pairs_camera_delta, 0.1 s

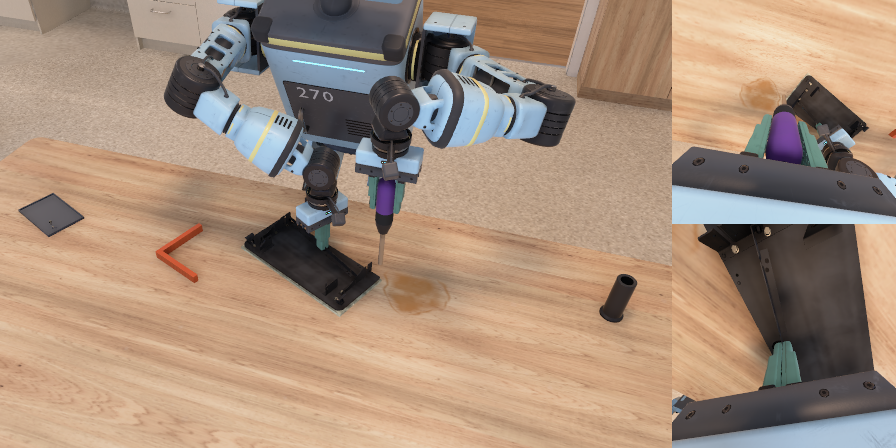R -31 44 1348, -1 77 64, -78 40 -48, 0. L 92 -38 1085, -1 76 65, -95 -20 22, 34. Base. Camera 942, 1 -76 -65

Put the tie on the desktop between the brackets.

R: position x=+4 y=-3 z=+3 rotation rx=+0.0 ry=-1.9 rz=-1.6 | L: position x=+0 y=-1 z=-1 rotation rx=-0.2 ry=-0.1 rz=+0.1 grip=-9
